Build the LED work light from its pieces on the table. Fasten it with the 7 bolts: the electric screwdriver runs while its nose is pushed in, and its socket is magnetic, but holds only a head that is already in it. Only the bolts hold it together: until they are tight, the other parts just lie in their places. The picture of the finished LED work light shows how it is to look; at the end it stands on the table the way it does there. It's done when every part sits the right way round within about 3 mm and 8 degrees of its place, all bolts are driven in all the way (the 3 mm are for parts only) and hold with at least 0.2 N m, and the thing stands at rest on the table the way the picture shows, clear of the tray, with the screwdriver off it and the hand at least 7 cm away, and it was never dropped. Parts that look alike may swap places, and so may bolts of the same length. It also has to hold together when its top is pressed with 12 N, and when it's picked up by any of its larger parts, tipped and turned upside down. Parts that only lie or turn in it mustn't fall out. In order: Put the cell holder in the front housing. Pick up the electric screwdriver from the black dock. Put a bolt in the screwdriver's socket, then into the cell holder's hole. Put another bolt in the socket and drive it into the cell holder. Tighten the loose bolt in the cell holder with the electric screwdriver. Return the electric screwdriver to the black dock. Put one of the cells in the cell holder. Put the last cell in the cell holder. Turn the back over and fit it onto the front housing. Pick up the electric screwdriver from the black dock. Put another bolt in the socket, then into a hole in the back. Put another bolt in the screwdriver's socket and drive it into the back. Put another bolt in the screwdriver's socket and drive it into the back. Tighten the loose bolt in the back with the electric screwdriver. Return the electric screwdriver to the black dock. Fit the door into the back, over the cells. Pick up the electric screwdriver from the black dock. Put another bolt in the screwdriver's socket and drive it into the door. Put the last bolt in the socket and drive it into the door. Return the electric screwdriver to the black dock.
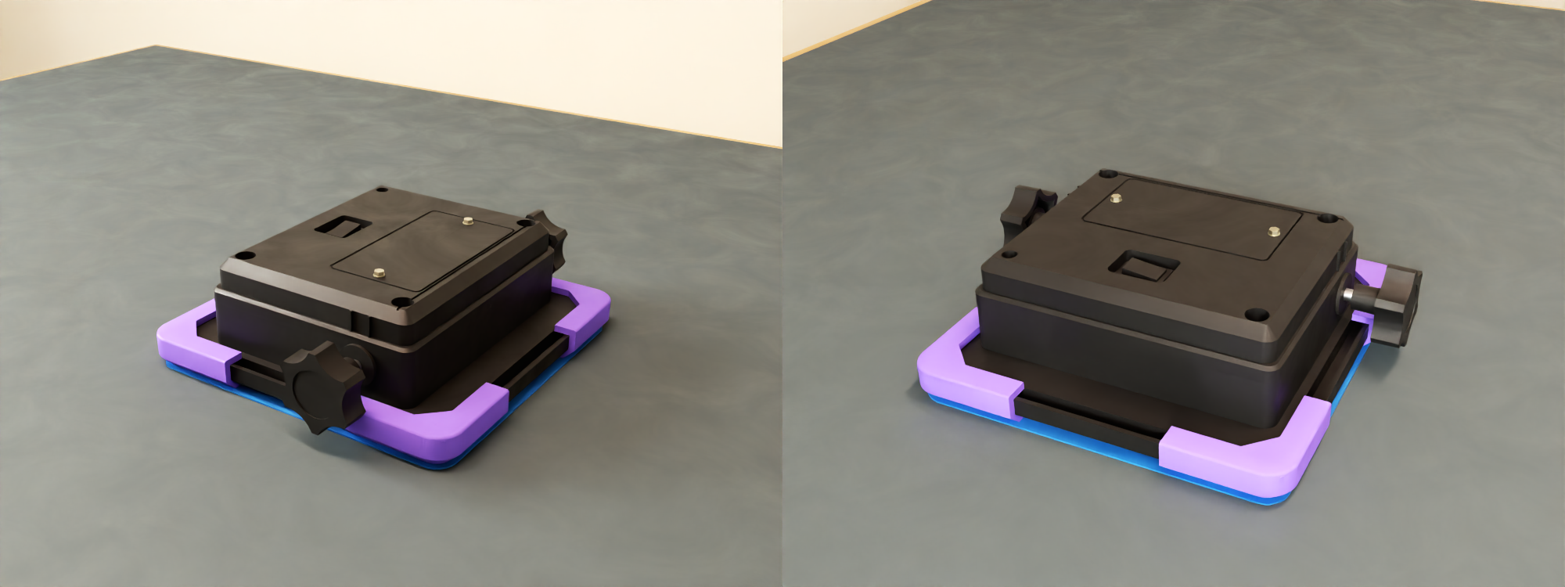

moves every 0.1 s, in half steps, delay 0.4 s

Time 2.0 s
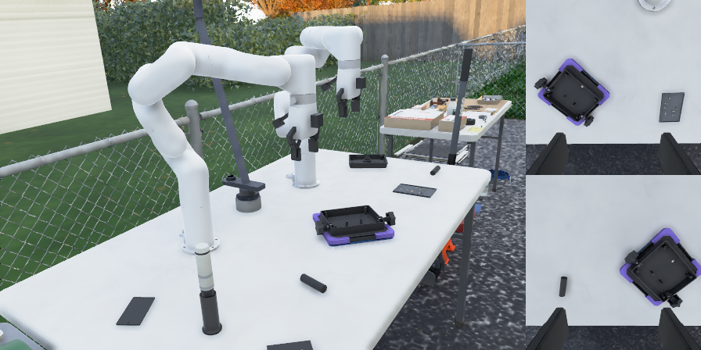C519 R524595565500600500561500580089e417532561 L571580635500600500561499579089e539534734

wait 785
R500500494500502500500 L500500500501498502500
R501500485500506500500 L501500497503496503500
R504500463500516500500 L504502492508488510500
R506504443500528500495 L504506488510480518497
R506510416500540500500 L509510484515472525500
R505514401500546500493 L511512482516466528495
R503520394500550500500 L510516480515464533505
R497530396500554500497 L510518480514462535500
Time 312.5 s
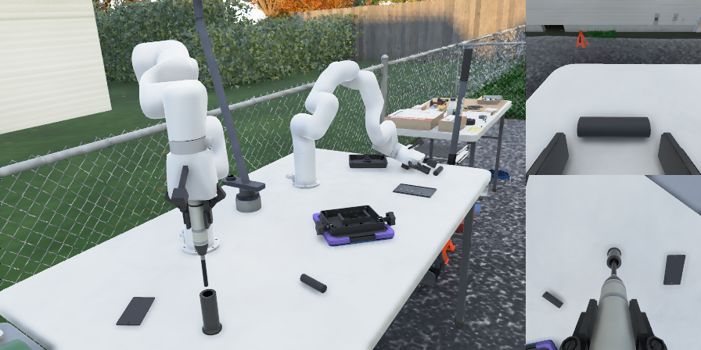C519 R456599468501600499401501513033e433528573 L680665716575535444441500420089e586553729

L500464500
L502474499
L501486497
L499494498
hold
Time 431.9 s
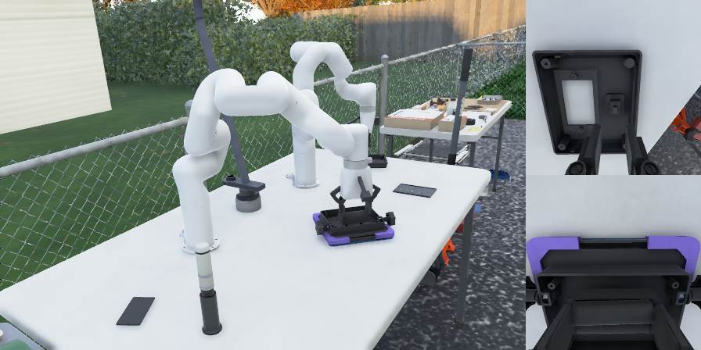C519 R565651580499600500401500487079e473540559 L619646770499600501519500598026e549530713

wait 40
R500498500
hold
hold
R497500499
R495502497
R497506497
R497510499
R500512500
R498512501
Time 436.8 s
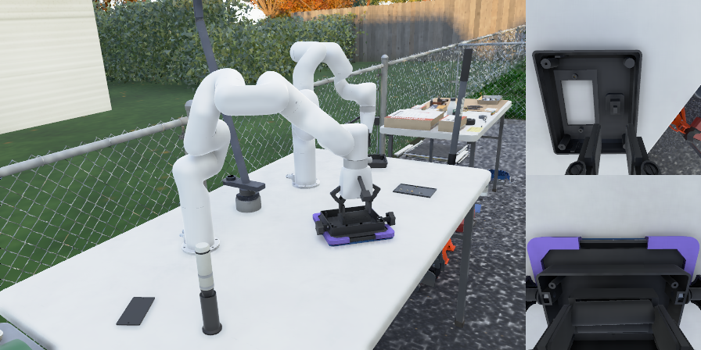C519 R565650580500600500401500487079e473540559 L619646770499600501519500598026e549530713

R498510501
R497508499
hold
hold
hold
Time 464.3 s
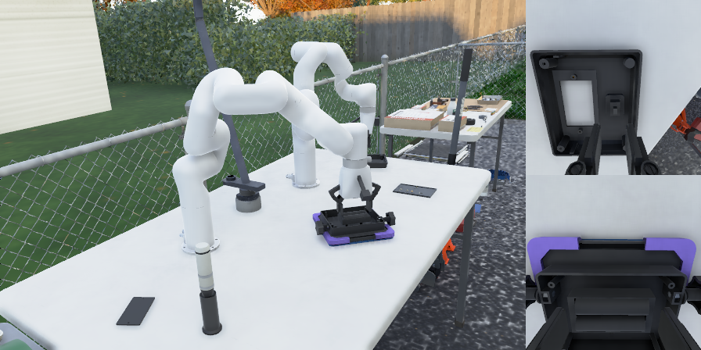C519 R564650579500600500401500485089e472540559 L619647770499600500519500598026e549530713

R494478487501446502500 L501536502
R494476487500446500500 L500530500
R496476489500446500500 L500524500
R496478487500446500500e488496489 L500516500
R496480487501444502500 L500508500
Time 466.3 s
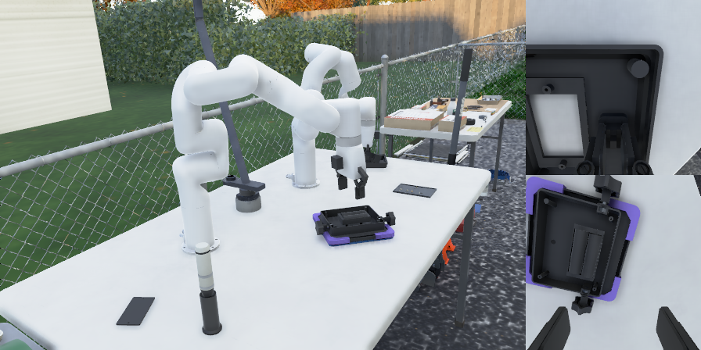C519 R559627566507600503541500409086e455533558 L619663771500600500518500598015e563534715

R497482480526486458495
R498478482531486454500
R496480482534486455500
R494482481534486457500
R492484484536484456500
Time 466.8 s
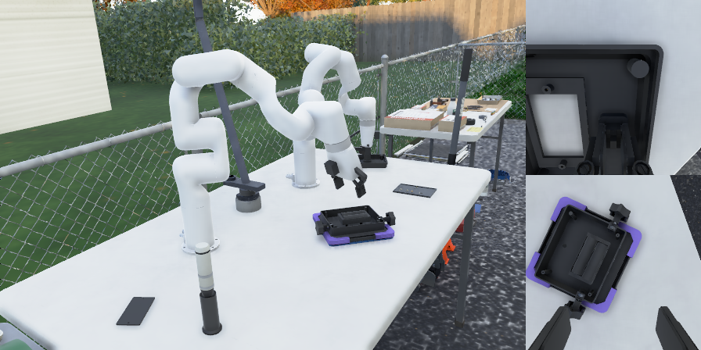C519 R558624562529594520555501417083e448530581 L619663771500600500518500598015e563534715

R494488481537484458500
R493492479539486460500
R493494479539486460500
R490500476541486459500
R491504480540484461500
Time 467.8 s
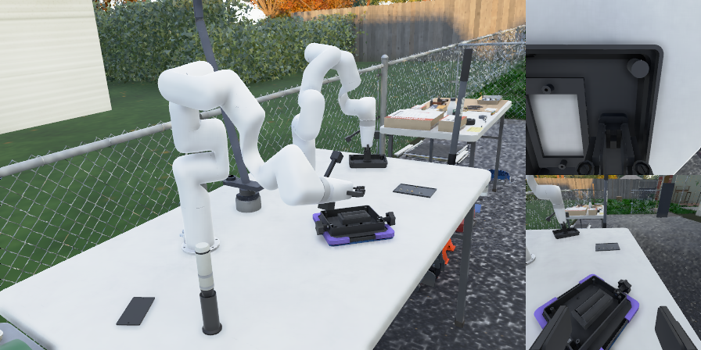C519 R555619553564524573575499434084e449532556 L619663771500600500518500598015e563534715

hold
hold
hold
hold
hold
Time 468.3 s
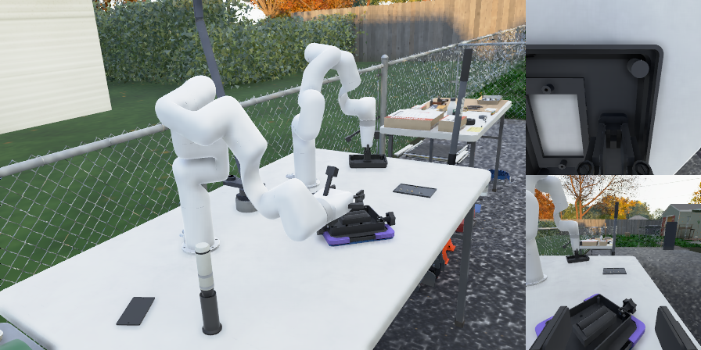C519 R553621551561500579579500439084e451542534 L619663771500600500518500598015e563534715

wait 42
L500498500
R501500502 L500492500
L499482498500504500500
R503500503 L500474494500510500500
R503498503 L501472485500520500500
R503498503 L501474478500532500500
L501480470500546500500
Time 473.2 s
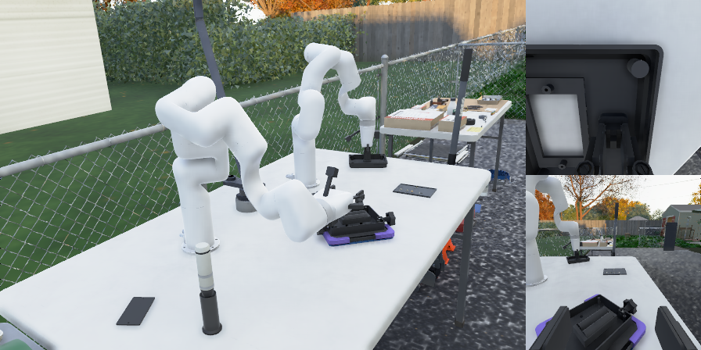C519 R553621551561500579579500439084e451542533 L619662771500600500518500598015e563534715

R501500504500502500500 L503486463498556501500
L503490457498560501500
R501500504 L501492460500560500500
R501500502 L501492460500560500500
R501500504 L501492458498560501500
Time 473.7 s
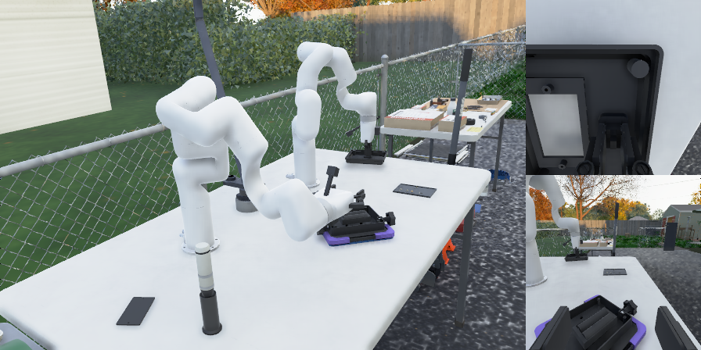C519 R554621551561500579579500439084e451542534 L619656765500600500545500589015e555531713

R501500504 L501488458498560501500
R503500503 L498490454500562500500
R503500503500502500500 L498490456500562500500
L501490458500562500500
R501500504 L499490458498562501500
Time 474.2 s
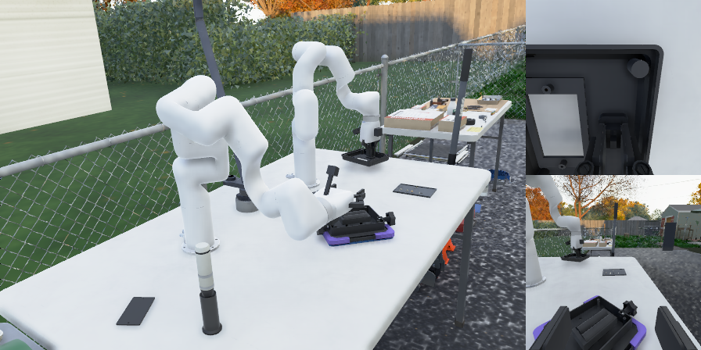C519 R554621552562500579579500438084e451542534 L620654753500600499588500548015e548530712

L497490459500562500500
R502498506 L495490460500560500500
R503498503 L496488455500562500500
L492490458499560503500
R503500501500502500500 L494488456500562500500
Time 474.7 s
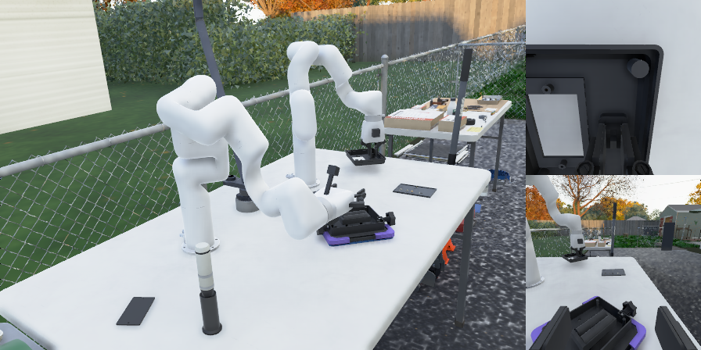C519 R555621553562500578578500438084e451542535 L619652744500600499600500500015e542529711

L496486457500560500500
R501500504 L496486455500562500500
R503500501 L496486457500560500500
R503500503 L496488455500560500500
R503500503 L493490454499562503500
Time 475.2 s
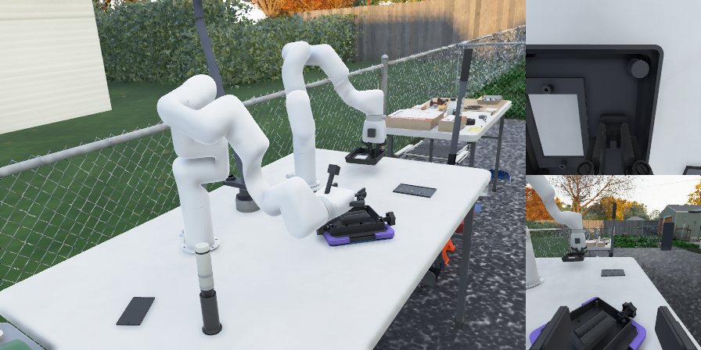C519 R556621554563500578578500437084e451541535 L618649732500600500584500446015e535529711

R503500503500502500500 L493490454499560503500
R501500504 L493490454500560500500
R501500504 L492488452500562500500
R501500504 L492488452500562500500
R501500504 L492486452500562500500
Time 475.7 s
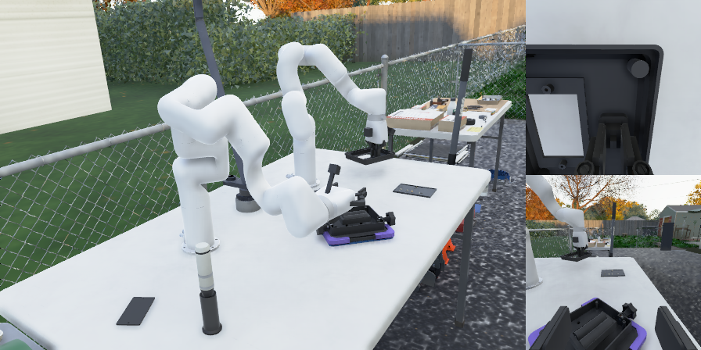C519 R556621555563500578578500437084e452541535 L617646721499600500543500410015e529529712

R501500504 L490488451500562500500
R501500504500502500500 L492486450500560500500
R501500504 L489488449500560500500
L490488451500562500500
R503500501 L490488451498560501500
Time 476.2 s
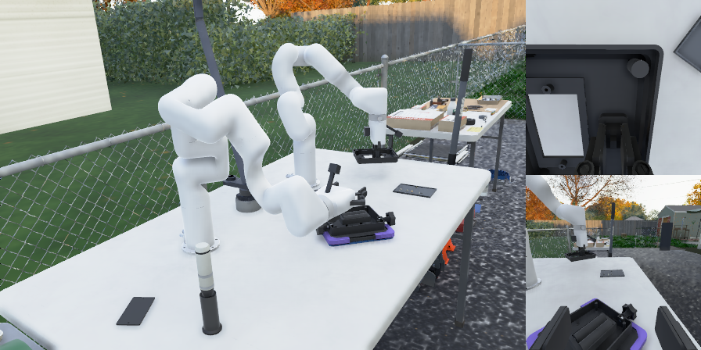C519 R557620555564500577577500436084e452541536 L615643708499600500488500401015e524530715

R503500503 L491488446498562501500
L491488446500560500500
R501500502500502500500 L492486444500562500500
R501500504 L489486441500562500500
L486486439500560500500
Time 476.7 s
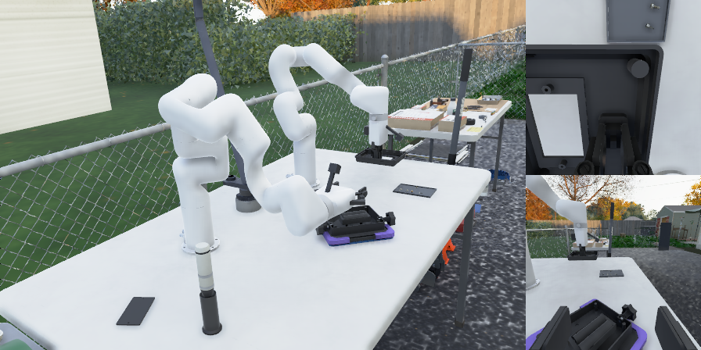C519 R557621556564500577577500436084e452541536 L612640695499600500438500422015e521531718

R503498503 L484486438498560501500
L485484435496560501500
R503500503 L481484430492560501500
L482482428487558500500
R501500504500502500500 L481482424477550501500
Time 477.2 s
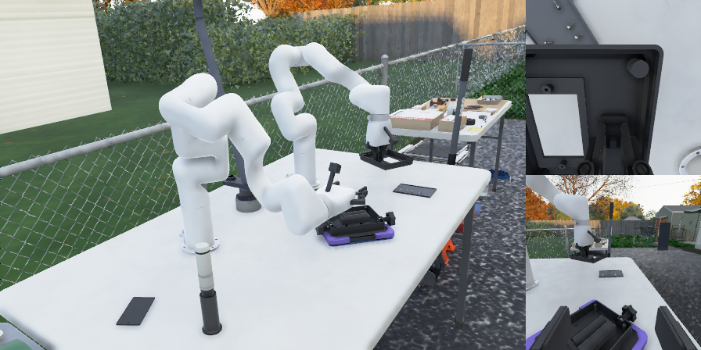C519 R557621557565500576576500435084e452541537 L609637680500600501406500466015e522531722

L480482420468542504500
R501500504 L479484416457534510500
R503502501 L478484415449526513500
R503502503 L476482409444518516500
R503500503 L474482408444514521500
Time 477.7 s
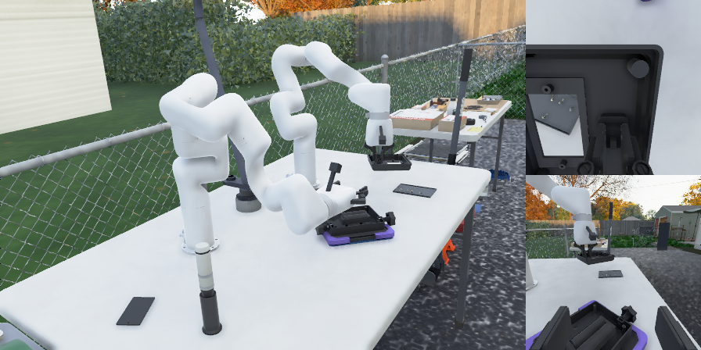C519 R558620558565500576576500435084e452540537 L605633661497599489401499517015e526532725

R501500502500502500500 L473480399442514523500
R501500502 L470480398443514525500
R501502502 L465478396447512524500
R503502503 L462478392449512525500
L458482394454512526500
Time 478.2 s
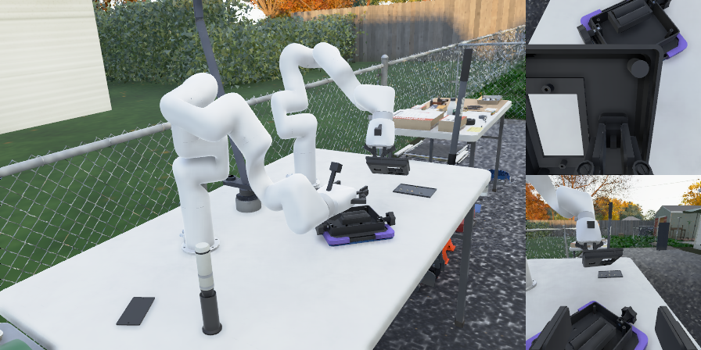C519 R559621558566500576576500434084e452540537 L598629637478584450408499539015e535532729

R501498504 L458482398456510525500
R501500502500502500500 L460480398459508522500
R503500503 L461480395461508521500
R503502501 L458490398461510523500
R503500503 L456498407464510525500
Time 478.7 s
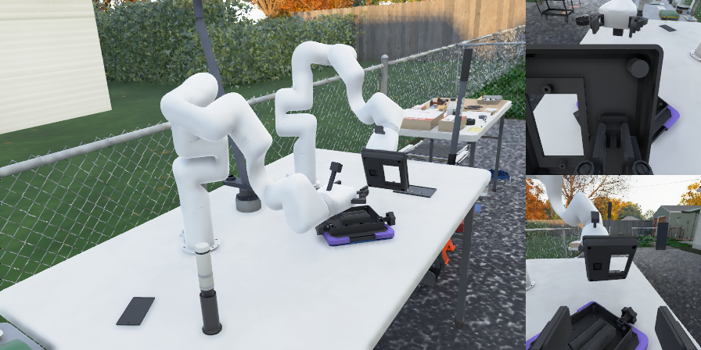C519 R559621559566500575575500434084e453540537 L588624610454548425414498551015e549530712

L458500419470508523500
R501500504 L465500434477506518500
L479502454485502513500
L487502473492500509500
L497502491
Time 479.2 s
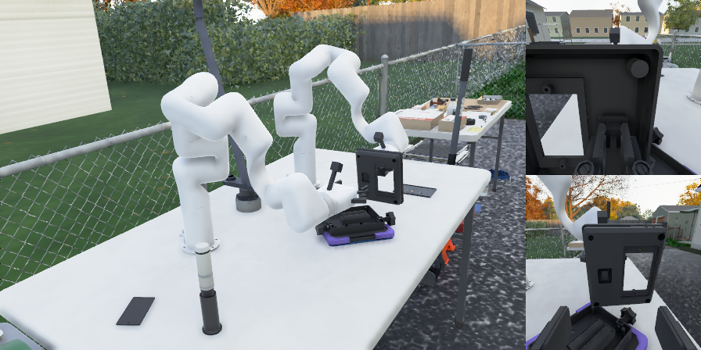C519 R560621560567500574574500433084e453540538 L576620584441512420420501560015e543538669

L499502496499500503500
L502500499
hold
hold
hold
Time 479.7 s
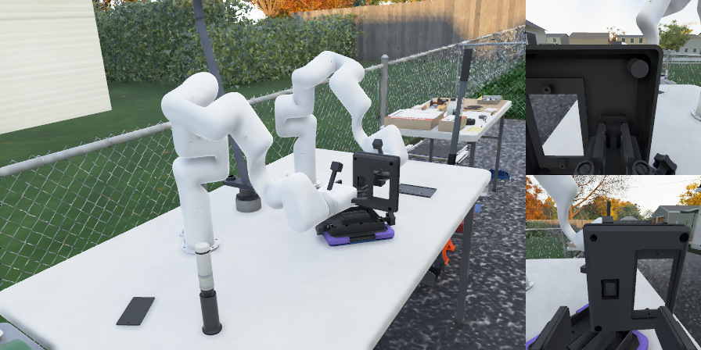C519 R560621560567500574574500433084e453540538 L572621576439500421421500561015e545545660

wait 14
R503500503
R508500510
R518500523500502500500
R528500535
R530500541
R528498533
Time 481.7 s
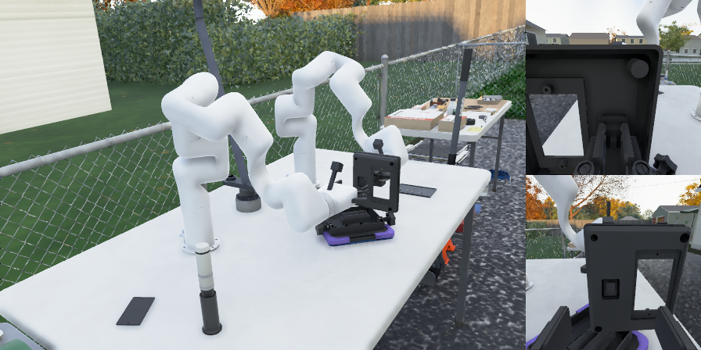C519 R560621560567500574574500433084e453540538 L572621576439500421421499561015e545545659

R523498524501502502500
R516498518
R509500509
R504500507
hold
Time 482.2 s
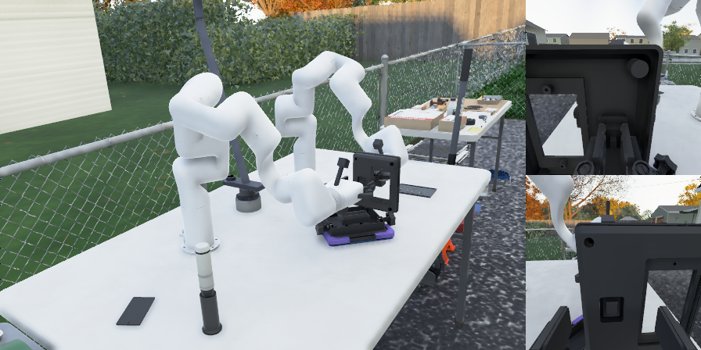C519 R567621569567500574574500433084e456541538 L572621576439500421421499561015e545545659

hold
hold
R502500499500500500460
R502500499500500500460
R500500500500500500460
R499500498500500500460
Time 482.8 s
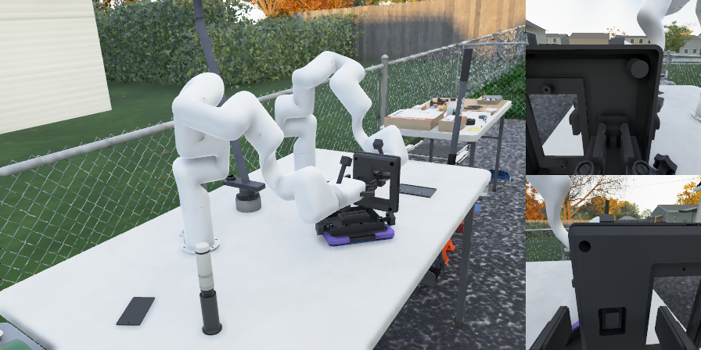C519 R568621571568500574574501432084e457541539 L572621576439500421421499561015e545545659

R499500498500500500460
R500500500500500500490 L500500500499500498500
R500500500500500500490
R500500500500500500490
hold
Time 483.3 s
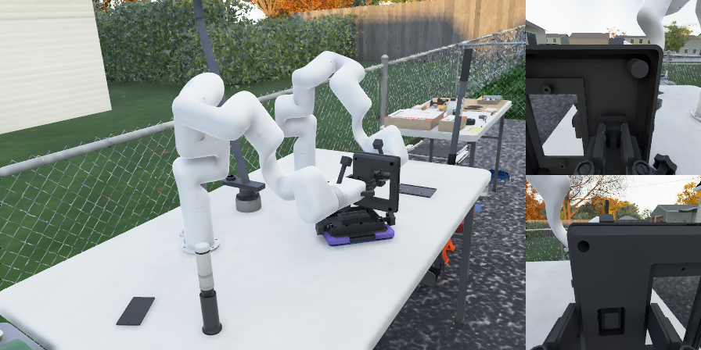C519 R569621571568501574574501432070e458541539 L572621576439500421421499561015e545545659

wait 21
L500500500500500500514
L500500500500500500512
hold
hold
hold
hold
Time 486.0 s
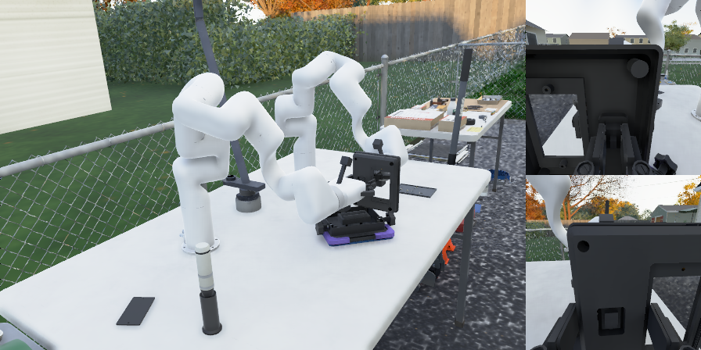C519 R568621571568500574574501432070e458541538 L572621576439500421421500561015e545545659

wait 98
L501500502
R497500499 L504500507e498504494
R497500497 L514500516
R493500492 L521500527
R490500489 L532500540
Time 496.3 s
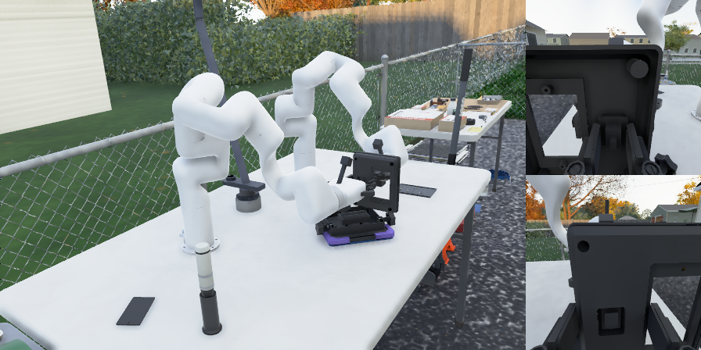C519 R568621571568501574574501432070e458541538 L572621576439500421421500561027e545545659

R487500485 L540500552501500497500
R488500489498500501500 L549498559507494496500
R492500490493502504500 L547494560514488491500e494472540
R500500494485506513500 L547492558527480485497
R509502501479508520500 L543490553535472480500
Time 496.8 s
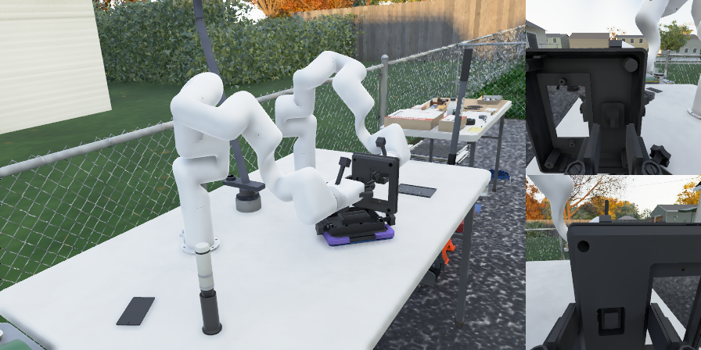C519 R567621569568501573573501432070e457541539 L577621582439500421421500561027e546545659

R513502508476510523500 L544490549537468479495e478430668
R513504508477510520500 L533506542535474484500
R511502507480508517500 L523514530530480490500e570486698
R509502509482508516500 L525510525527480491500
R511502509482508516500 L527500523525482487500
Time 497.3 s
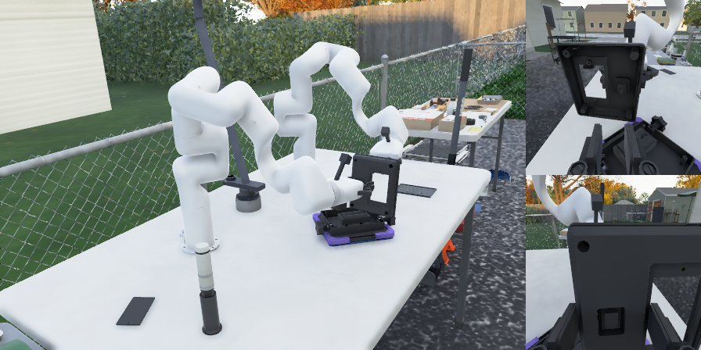C519 R567622568570515570571501429070e455536546 L589619597455523414411499546022e544536674

R514508510477510525500 L530506534538474487500
R516512518471512533500 L543512547549464488496
R516514524466516537500 L547516554555460488500
R515514520465518539500 L548520556556460492494
R514514523466516537500 L544526555554462497500
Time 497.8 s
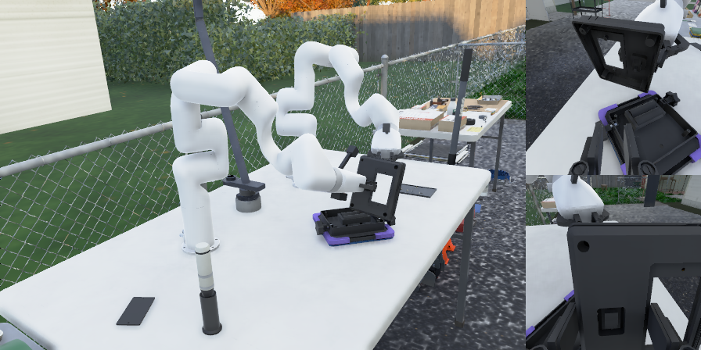C519 R570623569570538560565500424070e452532559 L596621606474548416404498529022e552531715

R515512518471514533500 L538528551551464502500
R511514522475512532500 L535528547548466505500
R509514522477514531500 L532526546545468508500
R505518528477512533500e523506511 L531528549546468510496
R501522529476512535500 L534530552547466514500
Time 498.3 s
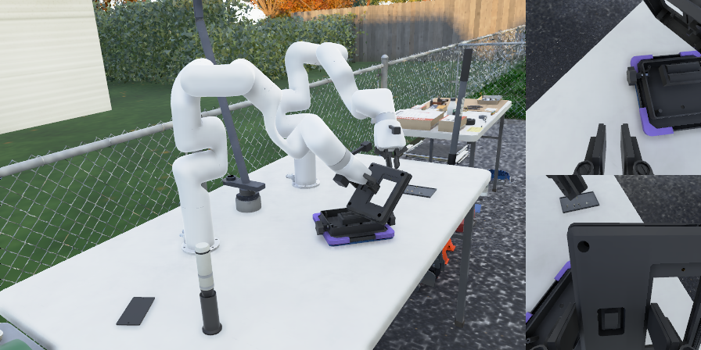C519 R573627575557574536556497417070e453531567 L608626620502582443400499494016e541530719

R501524527475514540500 L540532556550460517500
R492530532474518542500 L543532559545454521500
R487530538476520542500 L542530558536448520500
R473532547480526536500 L543534559525442517500
R464534550486532528500 L542536556516436511497
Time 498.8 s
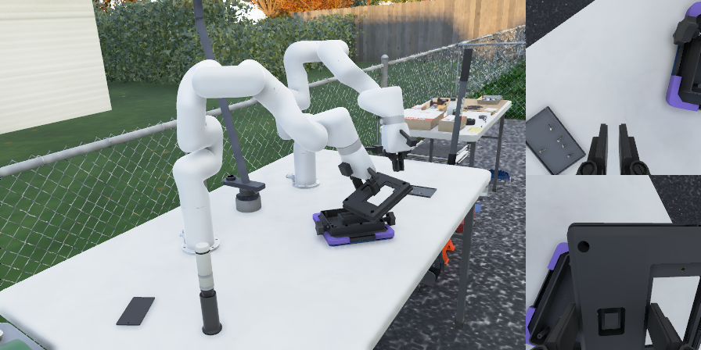C519 R575632581535593513547495412070e459532569 L616633633506598482407499464012e540529708

R458530550493532517500 L539536554508434506500
R458526546497530509500 L540534550503432501506
R466518532499524503500 L543538553500430500500
R478510518500514500500 L540538550500432500500
R489502506 L540538552499430498500
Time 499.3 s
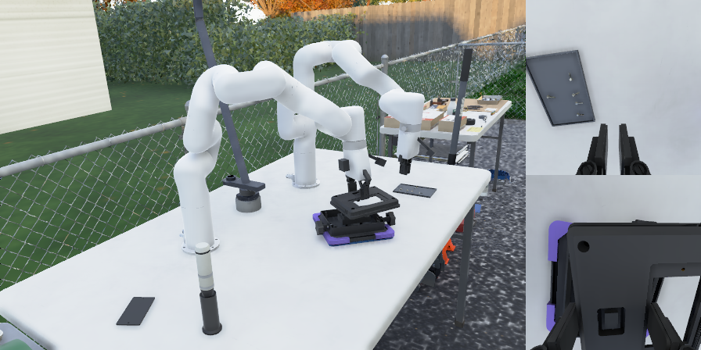C519 R569640592505600493528492404070e470537571 L627641647493600505436500423012e550531694

L537534549499432498500
L531532542499442498500
L528526535500452500500
L521518525500466500500
L513510515500480500500
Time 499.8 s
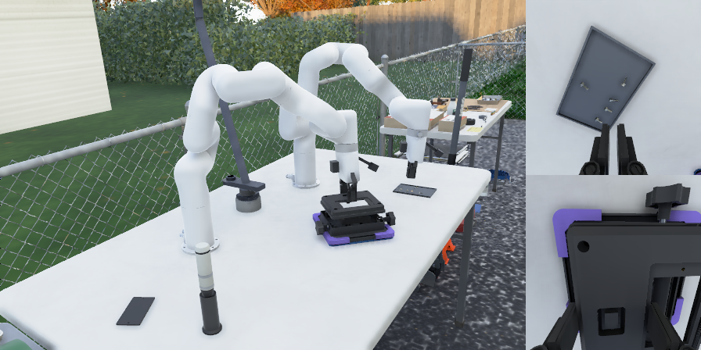C519 R562643597502600492514492401070e470537573 L638651661491600501494500400008e557533689

L506504504499492498500
hold
hold
hold
hold
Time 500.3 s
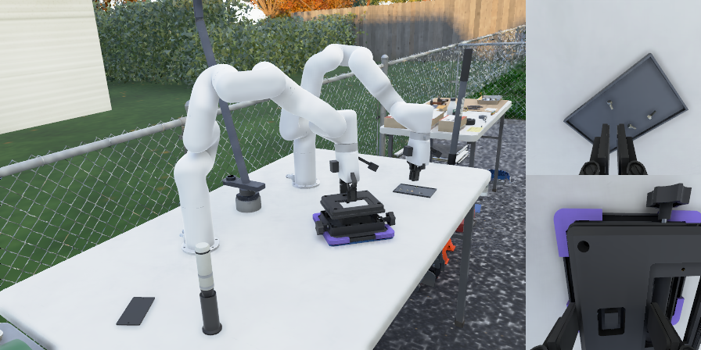C519 R562643597502600492514492401070e470537573 L643656667491600498527500404008e562536687

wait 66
R500502500
R498506501
R498512501499500498500
R499512503499500496500
R499512503499500496500
R501512502501500496500
